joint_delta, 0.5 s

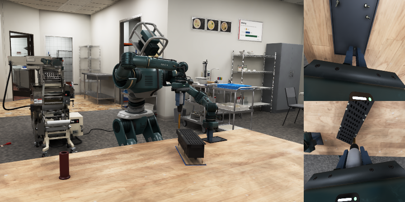R joints 112 34 -108 96 108 -84 58, 474 -143 272, 0 -1 -100, 0 -100 1, 35. L joints 54 23 -66 75 56 -88 -66, 511 129 18, 0 0 -100, 93 -37 0, 11. Torso joints 399. Base. Camera 1454 -1353 502, -70 70 -14, 71 71 2

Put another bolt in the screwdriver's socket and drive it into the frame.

R501500501500501499500465 L499496500500498499509500
